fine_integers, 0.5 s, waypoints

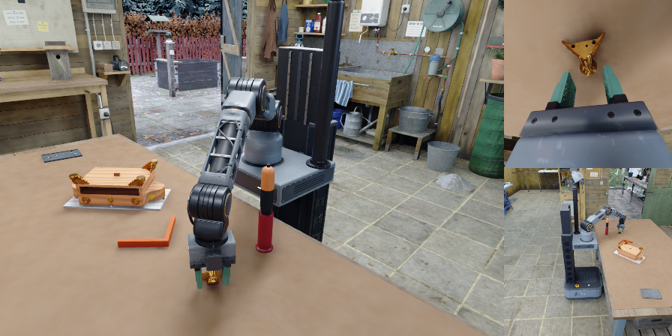R 549 333 39, -1 -1 -100, -86 52 0, 47. Base. Camera 903 812 549, -64 -66 -39, -73 69 3
54932,33317,3856,15363,-27278,91,4722,0,0,0

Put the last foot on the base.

54933,33258,3505,15392,-27286,66,4437,14,0,-1
